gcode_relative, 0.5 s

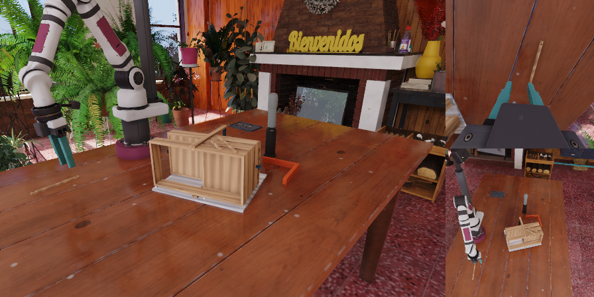R 109 -280 77, -1 10 -99, -97 -25 -2, 34. Camera 954 -446 395, -67 65 -36, 69 72 -1

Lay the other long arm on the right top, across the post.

G91 G1 X-23.2 Y-33.4 Z-29.7 A0.4 B0.4 C-4.1 S33.5
